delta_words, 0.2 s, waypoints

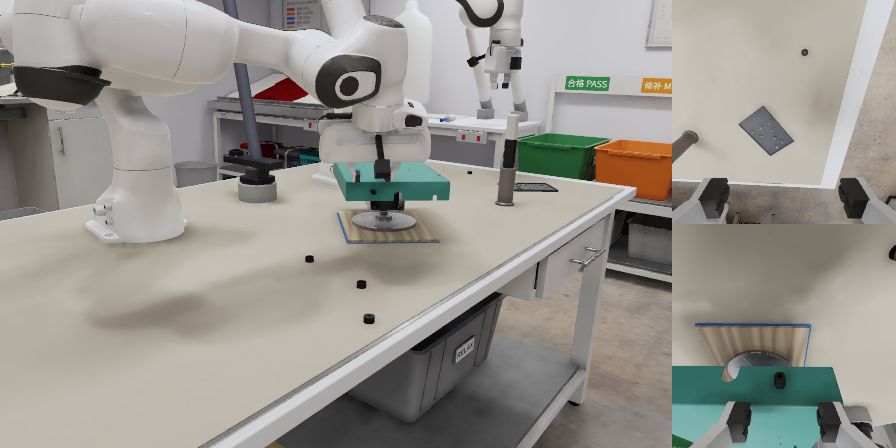R 72 200 1029, -1 94 33, -100 2 -8, 48. L 495 54 1726, 0 100 0, 59 0 81, 80. Camera 345, 0 28 96, 100 -2 0

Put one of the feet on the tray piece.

R left 13 up 13 away 39 tipnear 4 tipright 4
